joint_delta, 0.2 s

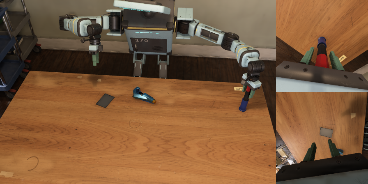R joints 146 66 -93 124 -87 90 -31, 466 -301 1032, 34 0 -94, -94 2 -34, 40. L joints 114 65 -73 51 81 -97 -74, 523 651 904, 0 0 -100, -86 -51 0, 52. Torso joints 362. Base. Camera 1875 181 2157, -72 -11 -69, -12 99 -3

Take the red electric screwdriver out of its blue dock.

L500500500499500500500500
